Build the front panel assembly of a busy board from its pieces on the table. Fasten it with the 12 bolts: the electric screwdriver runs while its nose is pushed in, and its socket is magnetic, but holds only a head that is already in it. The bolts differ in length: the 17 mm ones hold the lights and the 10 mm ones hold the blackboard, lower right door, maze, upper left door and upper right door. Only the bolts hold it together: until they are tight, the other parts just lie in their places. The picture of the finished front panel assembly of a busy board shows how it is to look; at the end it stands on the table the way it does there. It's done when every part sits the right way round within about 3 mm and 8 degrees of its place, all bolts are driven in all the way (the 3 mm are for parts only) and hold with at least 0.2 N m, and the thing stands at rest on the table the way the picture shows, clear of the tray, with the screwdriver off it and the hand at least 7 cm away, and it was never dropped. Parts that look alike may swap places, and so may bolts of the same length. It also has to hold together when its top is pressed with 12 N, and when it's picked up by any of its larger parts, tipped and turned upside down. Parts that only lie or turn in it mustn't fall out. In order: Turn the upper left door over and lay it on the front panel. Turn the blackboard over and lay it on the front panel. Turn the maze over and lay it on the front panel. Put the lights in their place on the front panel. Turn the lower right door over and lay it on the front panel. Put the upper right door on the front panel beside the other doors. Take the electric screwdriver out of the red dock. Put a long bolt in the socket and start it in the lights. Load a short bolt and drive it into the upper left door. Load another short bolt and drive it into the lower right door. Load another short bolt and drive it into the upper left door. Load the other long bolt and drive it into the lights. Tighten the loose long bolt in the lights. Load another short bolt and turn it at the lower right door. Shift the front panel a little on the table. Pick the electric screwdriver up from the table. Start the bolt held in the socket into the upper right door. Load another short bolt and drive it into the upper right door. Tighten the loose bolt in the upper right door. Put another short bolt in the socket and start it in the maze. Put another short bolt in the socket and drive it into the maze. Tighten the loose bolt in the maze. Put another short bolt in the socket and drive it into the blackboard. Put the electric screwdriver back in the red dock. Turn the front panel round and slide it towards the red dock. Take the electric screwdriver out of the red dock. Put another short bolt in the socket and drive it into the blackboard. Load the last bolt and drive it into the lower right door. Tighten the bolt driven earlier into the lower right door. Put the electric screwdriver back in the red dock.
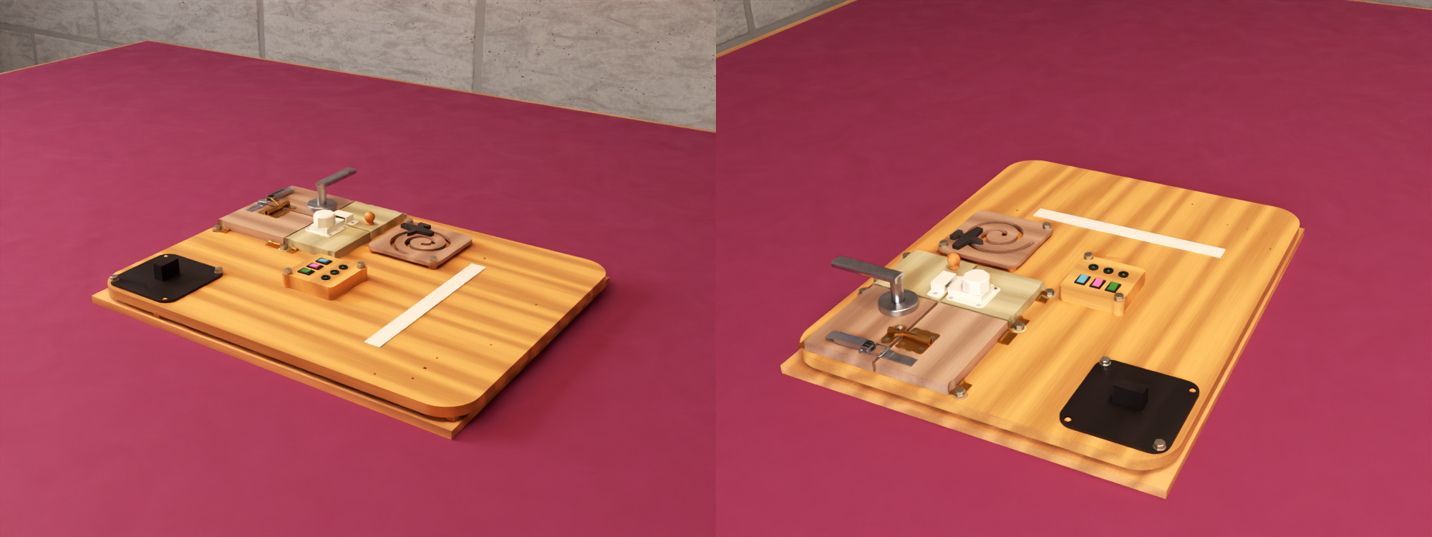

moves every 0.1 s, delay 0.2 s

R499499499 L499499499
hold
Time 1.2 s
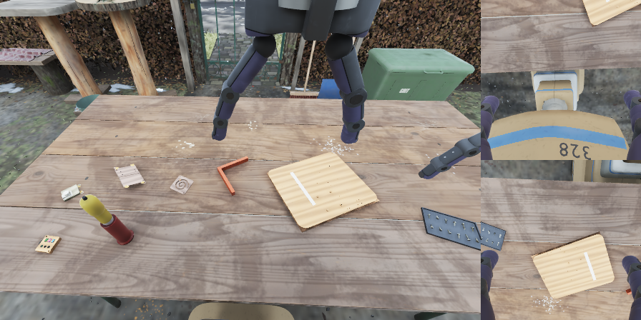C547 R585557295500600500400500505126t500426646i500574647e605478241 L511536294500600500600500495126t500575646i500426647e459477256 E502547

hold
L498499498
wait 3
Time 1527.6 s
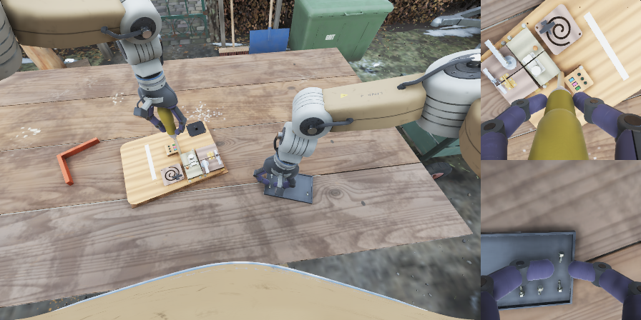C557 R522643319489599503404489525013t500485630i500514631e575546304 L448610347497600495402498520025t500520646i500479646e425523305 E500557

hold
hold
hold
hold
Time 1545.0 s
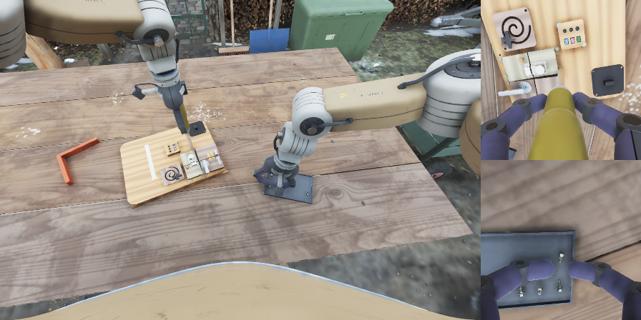C557 R522643319489599503404489525013t500485630i500514631e575546304 L457609352500600500476500597022t500519646i500480646e433519304 E500557

L500498498
Le500525505
hold
L498500497
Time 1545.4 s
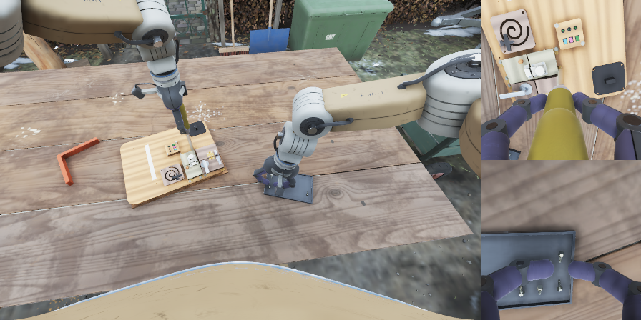C557 R522643319489599503404489525013t500485630i500514631e575546304 L457610352500600501478499598022t500518646i500480647e432518304 E500557

L500501498
L500504497
L499506497
L499508497
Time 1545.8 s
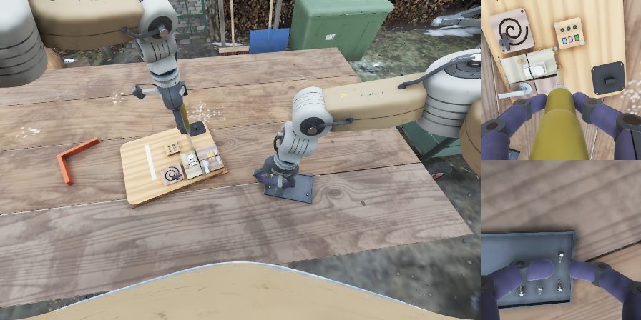C557 R522643319489599503404489525013t500485630i500514631e575546304 L457610352500600501478499597022t500519646i500480646e432524305 E500557

L499508497
L498509497
L498511497t500469483i500544473
L498511497
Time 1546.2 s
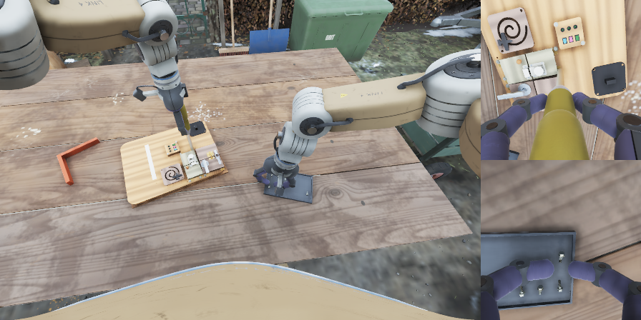C557 R522643319489599503404488525013t500485630i500514631e575546304 L457611352501600501477499597022t500518646i500480646e431525306 E500557

L498512497
hold
L499512496
L499513496
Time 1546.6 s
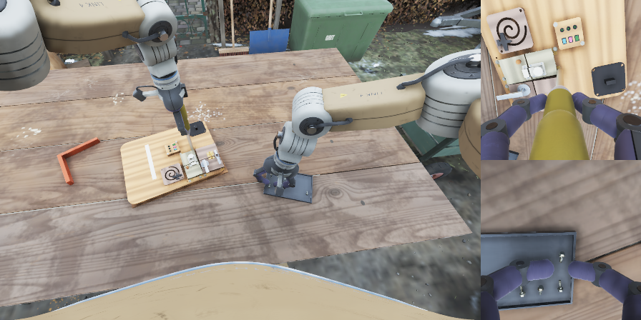C557 R522643320489599503404488525013t500485630i500514631e574546304 L457612353501600501477499597022t500518645i500480646e431526306 E500557

hold
hold
hold
hold
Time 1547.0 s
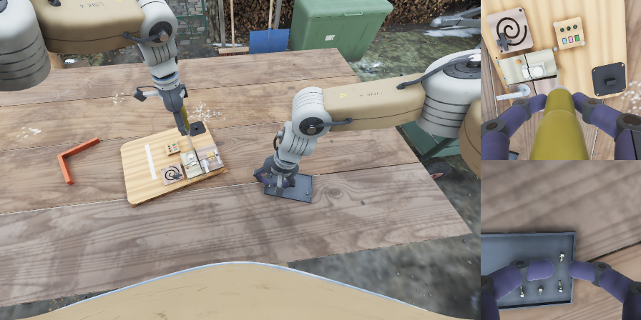C557 R522643320489599503404488525013t500485630i500514631e574546305 L457612353501600501477499597022t500518645i500480646e431526306 E500557

hold
hold
hold
hold
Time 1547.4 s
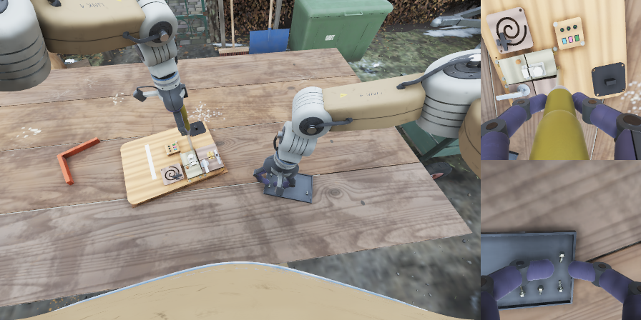C557 R522643320489599503404488525013t500485630i500514631e574546304 L457612353501600501477499597022t500518645i500480646e431526306 E500557

L499513496
hold
hold
hold
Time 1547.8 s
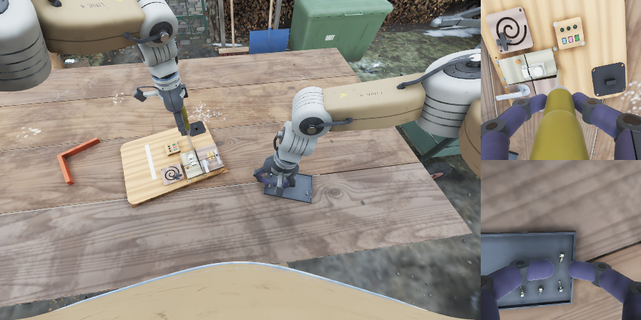C557 R522643320489599503404488525013t500485630i500514631e574546305 L457612353501600501477499597022t500518645i500480646e432526306 E500557

hold
hold
hold
hold
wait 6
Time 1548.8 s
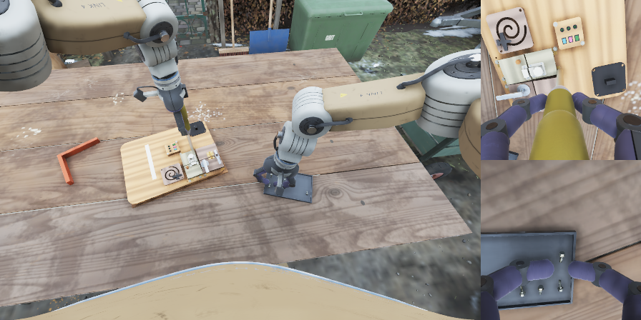C557 R522643320489599503404488525013t500485630i500514631e574546305 L457612353501600501477499597022t500518645i500480646e432526306 E500557

Le501519502
hold
L498512496
hold
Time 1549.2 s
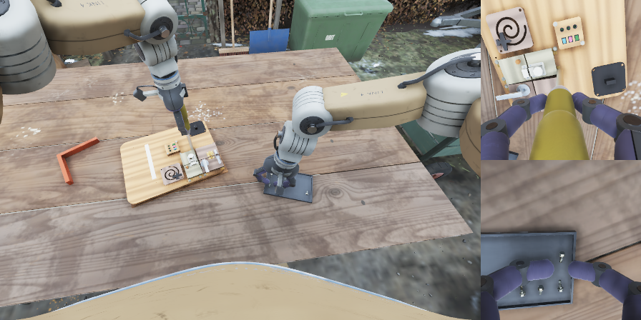C557 R522642320489599503404489525013t500485630i500514631e575545305 L457611353501600501477499597022t500518645i500480646e432527306 E500557

hold
hold
hold
hold
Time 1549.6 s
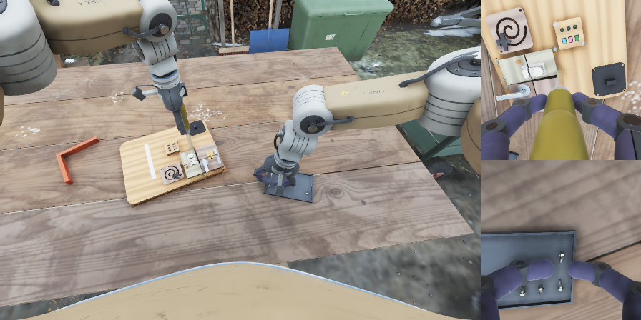C557 R522642320489599503404488525013t500485630i500514631e575545305 L457611353501600501477499597022t500518645i500480646e431527306 E500557

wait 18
L499507497
L500499498
L500496498e504495499
L500497498
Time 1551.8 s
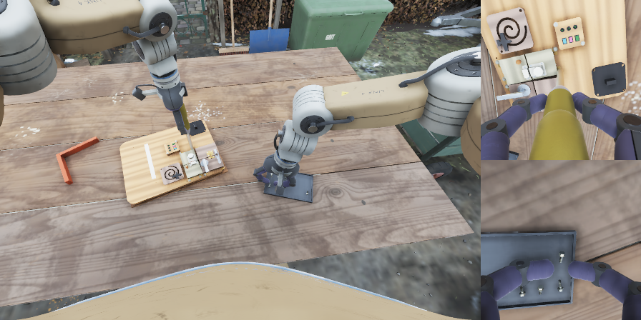C557 R522642319489599503404489525013t500485630i500514631e575545304 L457610353501600501477499597022t500518646i500480646e432527306 E500557

L500499497
hold
hold
hold
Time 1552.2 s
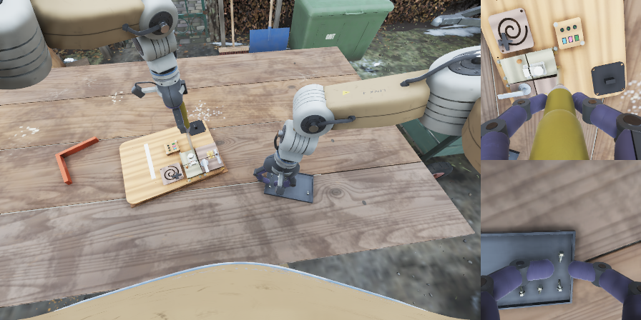C557 R522642319489599503404489525013t500485630i500514631e575545304 L457609352500600500477500597022t500518646i500480646e432525305 E500557

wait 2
Lt500472486i500541477
Lt500478490i500533484
L499499498t500484494i500525490
L499498498t500489496i500518494
Lt500491497i500514495
L500497498t500493498i500511497
Lt500494498i500509497
L500497498t500495498i500507497
L500497497500500501500t500496499i500506498
L500497497500500502500i500506498e510498499
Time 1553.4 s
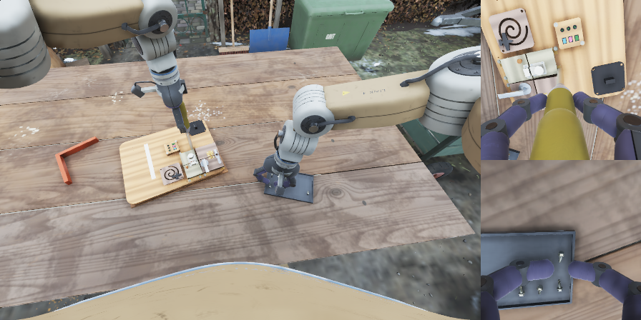C557 R522642319489599503404489525013t500485630i500514631e575545304 L457609352500600500477500597024t500520646i500479647e432525305 E500557

L500497498500500502500t500497499i500505499
L500498498500500502500
L500499497500500502500i500504499
Lt500497499
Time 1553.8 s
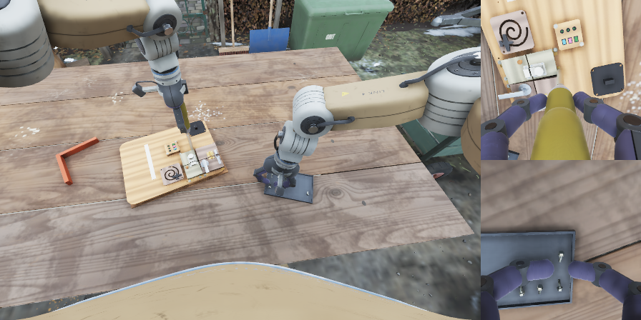C557 R522642319489599503404489525013t500485630i500514631e575545304 L457609352498600500477500597025t500520647i500479647e434524305 E500557

L499500498500500501500
L499501498
L499501497
L499502497
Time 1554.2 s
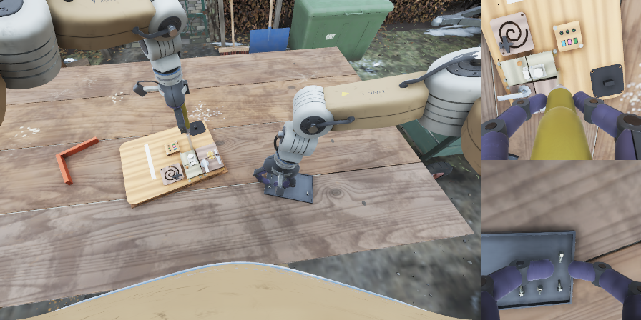C557 R522642319489599503404489525013t500485630i500514631e575545304 L457609352496600500478499597025t500520647i500479647e436525304 E500557

hold
Li500503499
hold
hold
hold
Lt500498499
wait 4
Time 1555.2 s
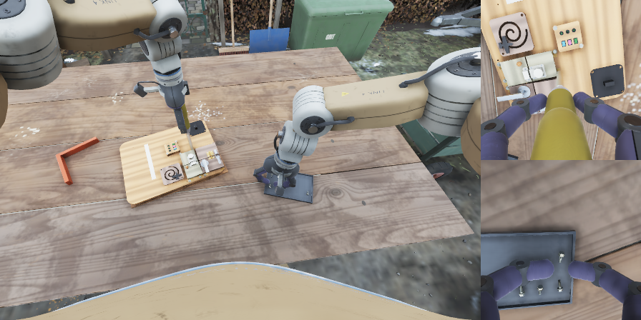C557 R522642319489599503404489525013t500485630i500514631e575545304 L457610352496600500478499597025t500520646i500479647e436525305 E500557

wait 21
L499502497t500498500i500502500
Lt500499500i500501500
Lt500502500i500498500
Lt500503500i500497500
hold
Lt500502500i500499500
Lt500504500i500498500
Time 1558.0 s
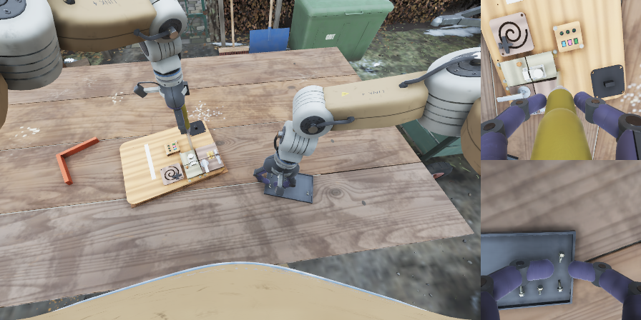C557 R522642319489599503404489525013t500485630i500514631e575545304 L457610352496600500478499597029t500522646i500477647e436525305 E500557

L500500497500500499500t500503500
Lt500503500i500497500
L500501498500500499500
L501501498500500499500
L501501497500500499500
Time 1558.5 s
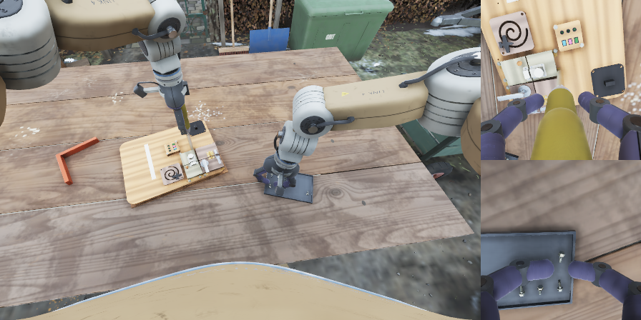C557 R522642319489599503404489525013t500485630i500514631e575545304 L457610352497600500478499597035t500526646i500475647e436525305 E500557

L500501497500500499500
hold
hold
Lt500495500i500505500
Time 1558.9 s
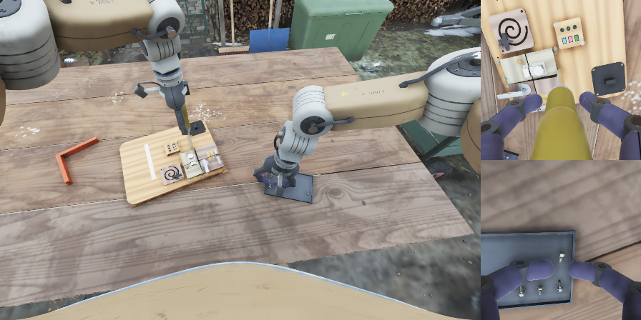C557 R522642319489599503404489525013t500485630i500514631e575545304 L458610352498600500478500597038t500527646i500473647e435525305 E500557

Lt500494500i500506500
Lt500494500i500506500
Lt500494500i500506500
Lt500499500i500506500
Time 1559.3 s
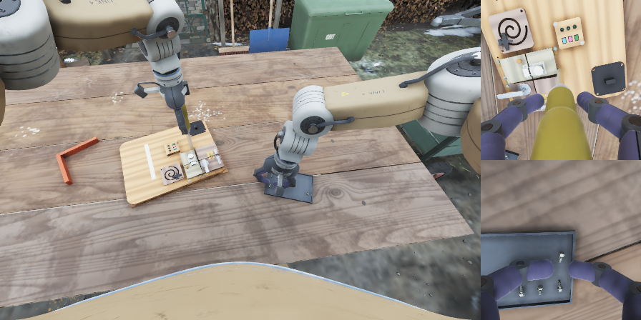C557 R522642319489599503404489525013t500485630i500514631e575545304 L458610352498600500478500597034t500525646i500475647e435525305 E500557

Lt500490496i500515494
Lt500478490i500531485
Lt500468483i500544473
Li500543473
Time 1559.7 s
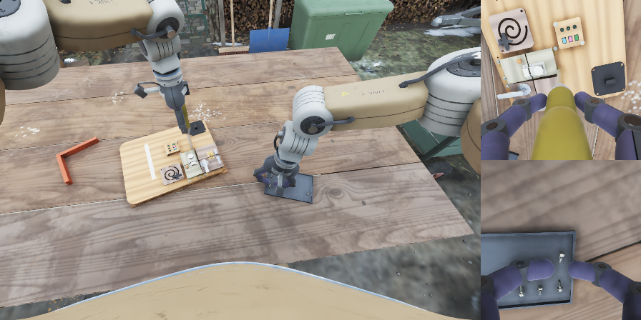C557 R522642319489599503404489525013t500485630i500514631e575545304 L458610352498600500478500597025t500521647i500479647e435525305 E500557

Lt500468483i500544472
Li500544473
hold
hold
Lt500469484
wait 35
Li500544472
hold
hold
hold
hold
R500501499
R500503499500501500500
R500504499500502500500
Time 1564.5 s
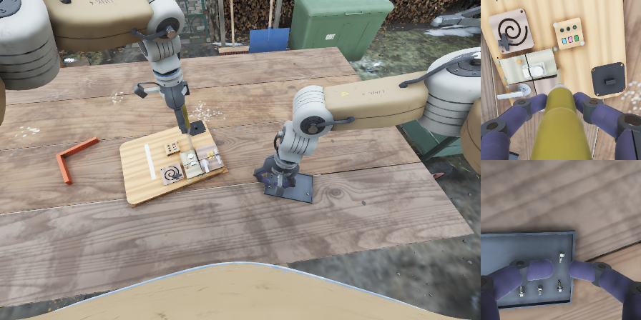C557 R522642319489599503404489525013t500485630i500514631e575545304 L458610352498600500478500597022t500519646i500481647e435525305 E500557

R500504499
R500503499500501500500
R500502499
R500502499
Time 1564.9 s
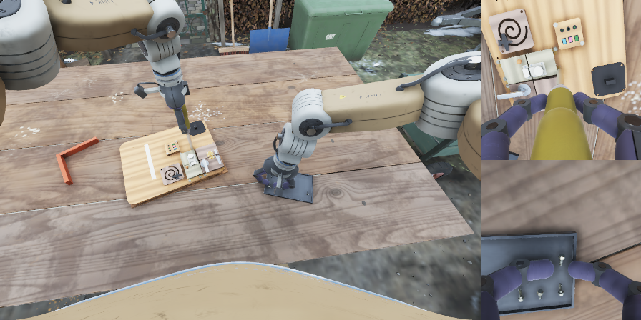C557 R522644319489599503404489526013t500485630i500514631e575547304 L458610352498600500478500597022t500519646i500481647e435525305 E500557

R500502498
R500501498
R500498499 L500499498
hold
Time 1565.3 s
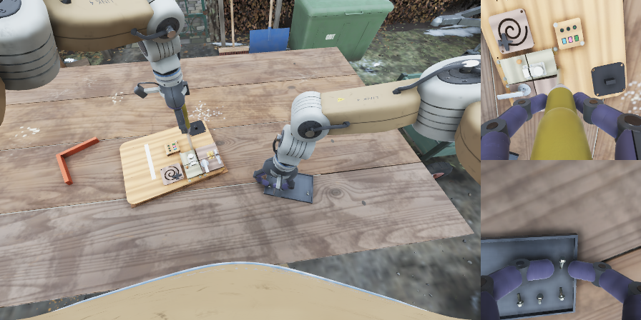C557 R522646319489599503404488527013t500485630i500514630e574548303 L458610352498600500478500597022t500519646i500481647e435525305 E500557

hold
hold
hold
hold
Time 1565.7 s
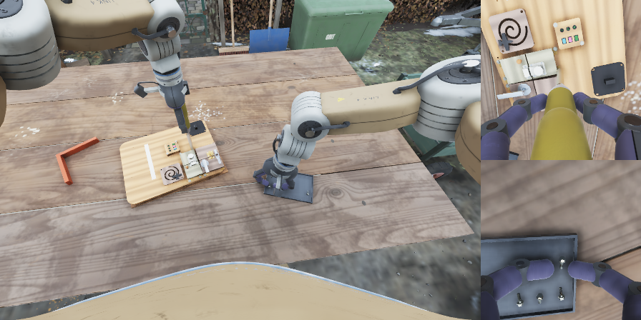C557 R522646319489599503404489527013t500485630i500514631e574548303 L458610353498600500478500597022t500519646i500480647e436525305 E500557

hold
R500499499t500501500i500499500
R500501499t500503499i500496498
R500502498
R501502498t500503499i500496498
Ri500497499
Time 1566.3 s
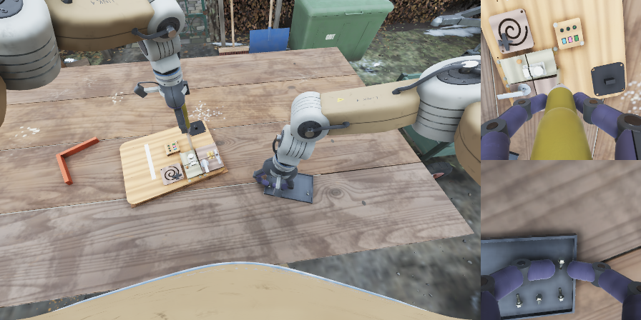C557 R522646319489599503404488527009t500487629i500513629e574548303 L458610353498600500478500597022t500519646i500480647e436525305 E500557

R500501499
Rt500501500i500498500
hold
hold
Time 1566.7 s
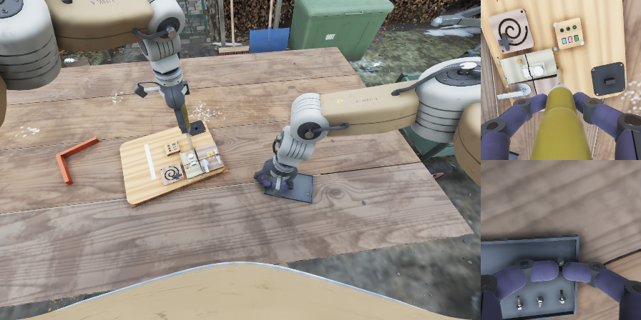C557 R522647319489599503404489527003t500490628i500509628e574549303 L458610353498600500478500597022t500519646i500481647e436525305 E500557

Rt500501501i500499501
hold
hold
Rt500501500i500498500
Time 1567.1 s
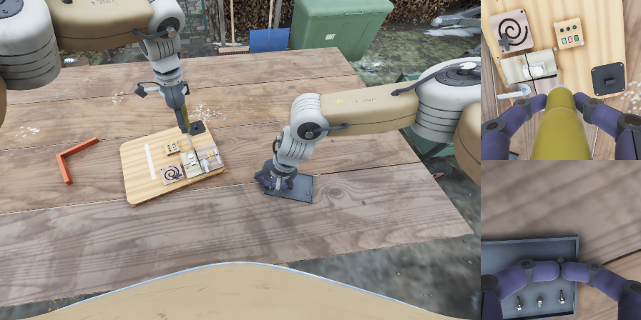C557 R522647319489599503404489527000t500491628i500508628e574549303 L458610353498600500478500597022t500519646i500480647e436525305 E500557

hold
Rt500501500
hold
R501498499500500499500
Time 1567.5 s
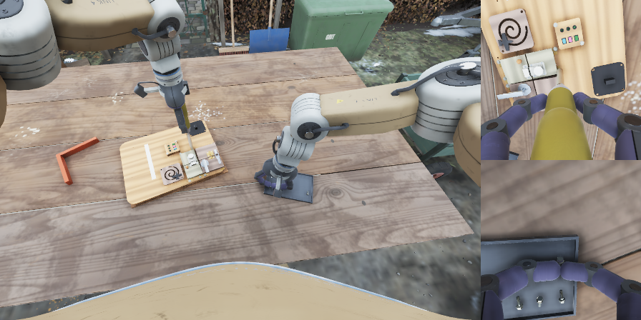C557 R522647319489599503404489527000t500492628i500507628e574549303 L458610353498600500478500597022t500519646i500480647e436525305 E500557

R502497498
R503497498499500498500t500502500i500498500
R505497498499500497500
R506498498
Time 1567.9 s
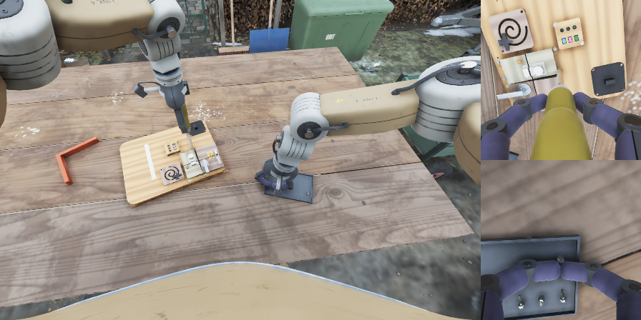C557 R522646319490599503404489527000t500492628i500507628e574548303 L458610353498600500478500597022t500519646i500480647e436525305 E500557

R505499498500500498500i500497499
R503500498500500498500
R501499498t500500501i500499500
Rt500498501i500503501
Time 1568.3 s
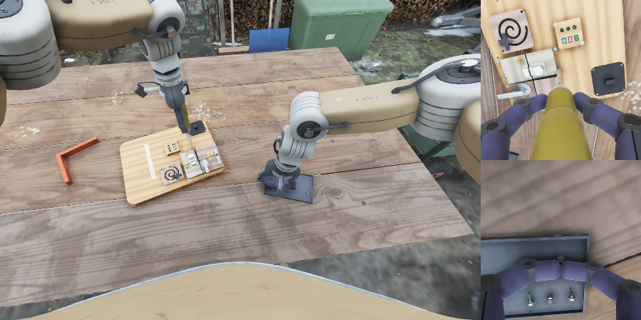C557 R525646318494600502404493527000t500492629i500507629e574548304 L458610353498600500478500597022t500519646i500480647e436525305 E500557

Rt500496501i500505501
R500499499
hold
hold
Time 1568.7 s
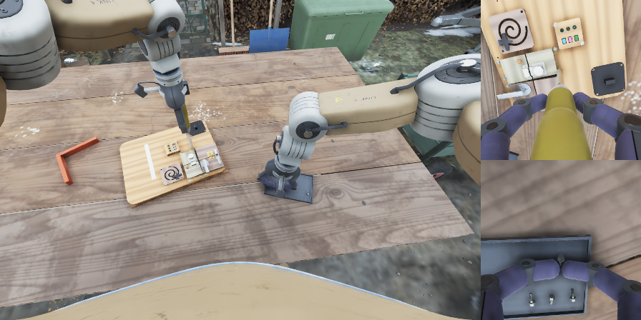C557 R525646318494600502404494527002t500490630i500509630e573548304 L458610353498600500478500597022t500519646i500480647e436525305 E500557

Rt500496500i500503500
Rt500495500
hold
hold
R500497499
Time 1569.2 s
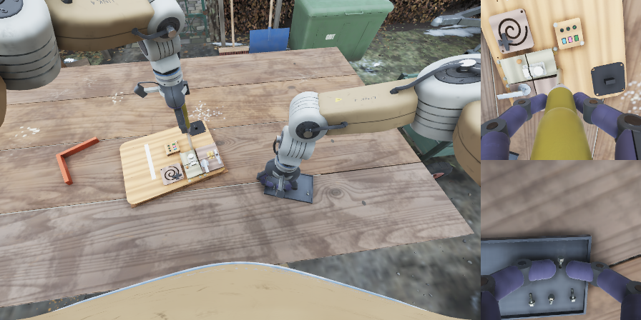C557 R525646318494600502404494527010t500486630i500513630e573548304 L458610353498600500478500597022t500519646i500480647e436525305 E500557

R500495499
R500492499t500500501
R500490499t500501500
R500492499
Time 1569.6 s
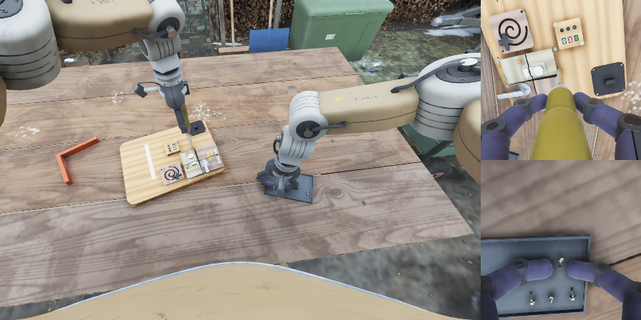C557 R525646318494600502404494527013t500484630i500514630e573547304 L458610353498600500478500597022t500519646i500480647e436525305 E500557

Rt500501500
R501498499t500501500
hold
R500498499
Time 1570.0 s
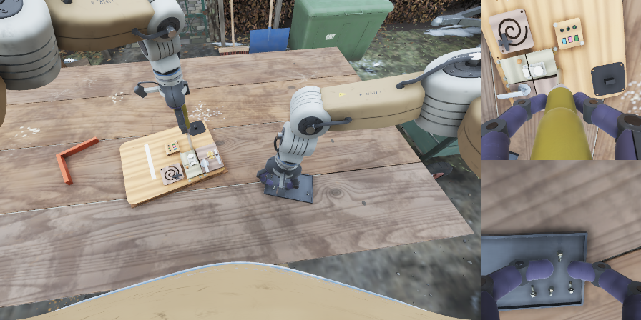C557 R525643318494600502404494527013t500485630i500514630e574546304 L458610353498600500478500597022t500519646i500480647e436525305 E500557

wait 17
Lt500470484
R500499499
R499501498500499500500
R498503498500498500500
R498503498500498500500
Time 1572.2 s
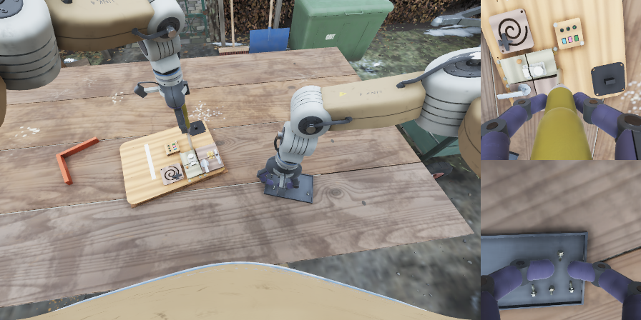C557 R525643318494600502404494527012t500485630i500514630e574546304 L458610352498600500478500597022t500519646i500481647e436525305 E500557

R499503498
R499502499500499500500
R499501499
R500501499
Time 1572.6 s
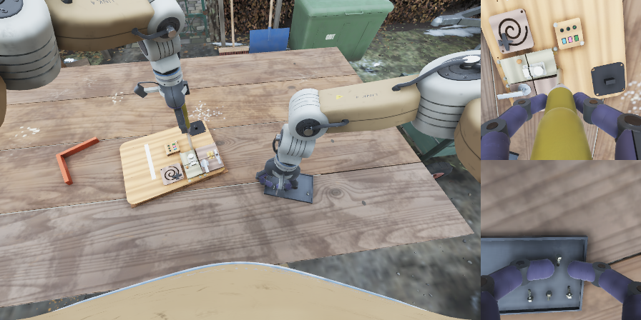C557 R524645318494600502403494525012t500485630i500514630e573547304 L458610352498600500478500597022t500519646i500481647e436525305 E500557

R500502499
R500502499
R500501499
R500499499 L500499498
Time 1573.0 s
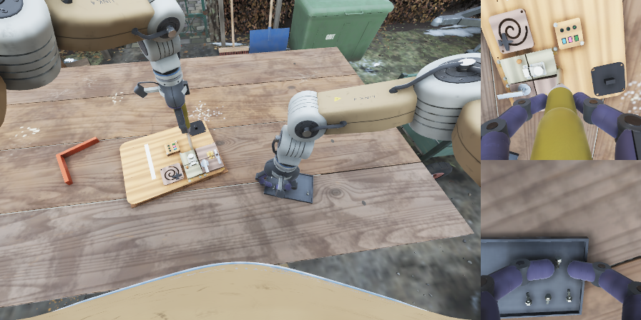C557 R524646318494600502403494524012t500485630i500514630e573548304 L458610352498600500478500597022t500519646i500481647e436525305 E500557

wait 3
Li500544471
hold
hold
Rt500500501i500499500
Rt500501500i500498499
R500501499t500503499i500495498
R500502499
R500502499i500496498
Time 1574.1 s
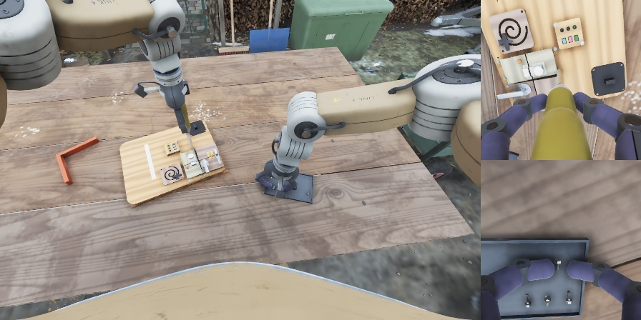C557 R524646318494600502403494524011t500486630i500513630e573548304 L458610353498600500478500597022t500519646i500481646e436525305 E500557

Rt500501500i500497499
Rt500501501
Rt500501501
Rt500501501i500499500
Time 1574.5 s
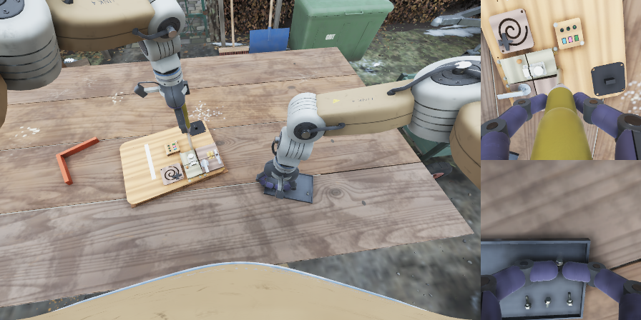C557 R524647318494600502403494524003t500489628i500509628e573548304 L458610353498600500478500597022t500519646i500481646e436525305 E500557

R500499499t500501501i500498500
hold
Rt500501501
Ri500498500
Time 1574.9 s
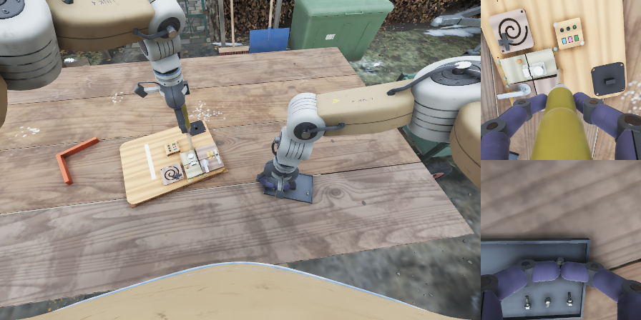C557 R524647318494600502403494524000t500491628i500507628e573548304 L458610353498600500478500597022t500519646i500481646e436525305 E500557

Rt500501501
hold
Rt500501500i500499499
Rt500500499i500500499
